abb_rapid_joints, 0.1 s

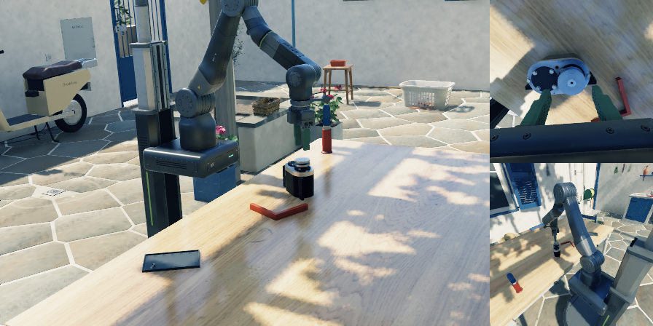R joints 4 39 83 0 57 -54, 565 -102 937, 0 0 -100, 76 -64 0, 59. Torso joints 455. Base. Camera 1391 -1759 1441, -51 81 -29, 85 52 -5
MoveAbsJ [4.2,39.4,83.5,0.3,57.0,-54.3], vmax, fine, tool0;
g_MoveTo 59.1;
Set_torso [455.2];
Set_base [0.0,0.0,0.0];

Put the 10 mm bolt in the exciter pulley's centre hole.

MoveAbsJ [4.3,39.5,83.5,0.4,57.0,-54.3], vmax, fine, tool0;
Set_base [0.0,-3.9,0.0];
